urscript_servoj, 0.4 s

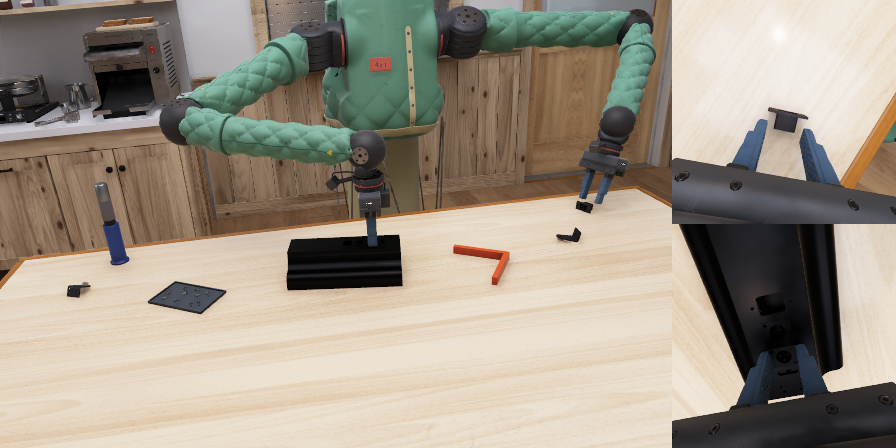R joints 73 46 -86 108 76 -85 161, 734 -185 84, 1 1 -100, -99 17 -1, 29. L joints 53 88 -79 123 -94 52 -37, 541 457 35, 13 -33 -94, -93 -36 -1, 40. Torso joints 661. Base. Camera 1909 -366 635, -92 8 -39, 12 99 -8
servoj([1.2808, 0.8092, -1.4955, 1.8795, 1.3307, -1.4843, 2.8103]) # right
rq_move(187) # right
servoj([0.9201, 1.5295, -1.3737, 2.1470, -1.6336, 0.9031, -0.6508]) # left
rq_move(162) # left
set_torso([0.661])
set_base([0.000, 0.000, 0.0000])

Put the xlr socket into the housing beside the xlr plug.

servoj([1.2824, 0.8093, -1.4964, 1.8799, 1.3303, -1.4885, 2.8116]) # right
rq_move(255) # right
servoj([0.9005, 1.5032, -1.3832, 2.1372, -1.6765, 0.8849, -0.6251]) # left
set_base([0.000, 0.000, 0.0005])
